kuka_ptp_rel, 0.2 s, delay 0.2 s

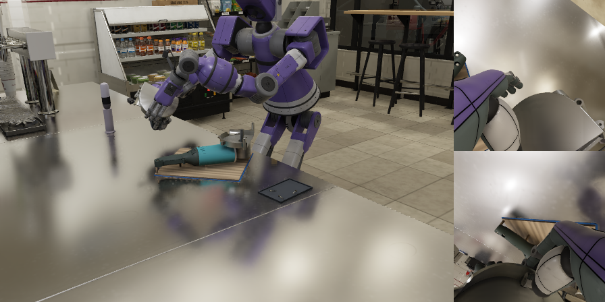R joints 57 42 -29 85 114 -53 108, 592 -130 147, 38 86 35, 13 32 -94, 0, tips 15 41 123, 24 50 126, 7 52 126, -10 43 56. L joints 91 -1 -37 68 56 -85 81, 595 -141 213, -35 -80 -49, -75 -7 66, 96, tips 15 32 111, 21 -125 112, 4 -125 113, -13 -126 109. Torso joints 382. Base. Camera 1616 1043 572, -72 -60 -34, -63 77 -2

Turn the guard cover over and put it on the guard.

R: PTP_REL {A1 -0.04, A2 -0.03, A3 0.01, A4 -0.06, A5 0.02, A6 -0.02, A7 -0.08}
L: PTP_REL {A1 0.38, A2 0.24, A3 -2.36, A4 -0.33, A5 1.12, A6 1.80, A7 1.01}
